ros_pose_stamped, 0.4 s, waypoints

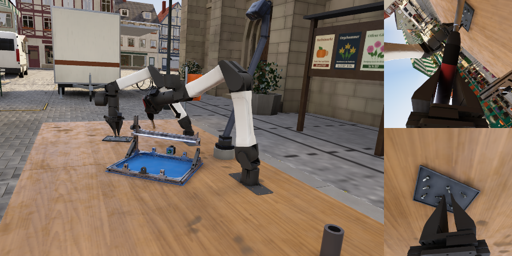R 433 -400 36, -1 1 -100, 98 21 -1, 13. L 320 -181 204, 55 -80 -24, 53 56 -64, 31. Camera 655 1112 408, -39 -90 -21, -92 39 5
right_pose: {position: {x: 0.4328, y: -0.3996, z: 0.0359}, orientation: {x: -0.627, y: -0.779, z: 0.002, w: 0.006}}
right_gripper: {position: 0.0132}
left_pose: {position: {x: 0.3199, y: -0.1807, z: 0.2045}, orientation: {x: 0.099, y: 0.780, z: -0.461, w: 0.412}}
left_gripper: {position: 0.0310}

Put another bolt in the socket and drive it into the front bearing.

right_pose: {position: {x: 0.4351, y: -0.3978, z: 0.0154}, orientation: {x: -0.626, y: -0.780, z: -0.001, w: -0.002}}
left_pose: {position: {x: 0.3200, y: -0.1807, z: 0.2046}, orientation: {x: 0.099, y: 0.780, z: -0.461, w: 0.412}}
left_gripper: {position: 0.0211}
